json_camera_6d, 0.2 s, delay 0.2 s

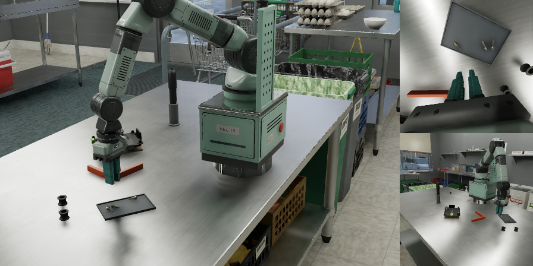R -258 134 1522, 2 94 35, -53 31 -79, 15. Camera 713, -2 -94 -35
{"arm": {"position": [-0.258, 0.134, 1.522], "rotation": [0.846, 0.175, -0.503, -0.533, 0.307, -0.789], "gripper": 0.015}}

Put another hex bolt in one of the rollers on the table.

{"arm": {"position": [-0.233, 0.168, 1.459], "rotation": [0.959, 0.085, -0.272, -0.285, 0.340, -0.896], "gripper": 0.015}}
